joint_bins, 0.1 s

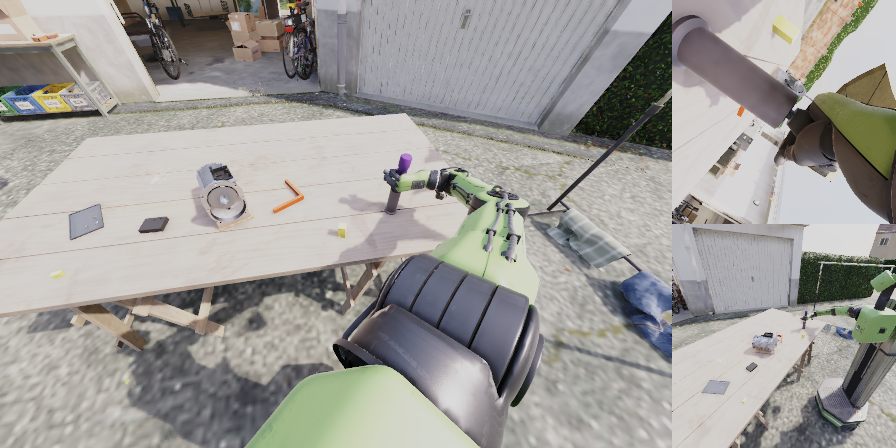R joints -15 69 37 79 -26, 398 -657 139, 97 -22 -5, 21 97 -7, 0, tips 10 57 120, 19 43 117, 6 47 74, -9 35 62. Torso joints 632. Base. Head -48 50. Camera 102 -58 623, 43 -48 -77, -74 -67 0

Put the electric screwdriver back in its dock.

128 128 128 128 128 0 128 128 128 128 128 128 128 128 128 128 128 128 128 128 128 128 128 128
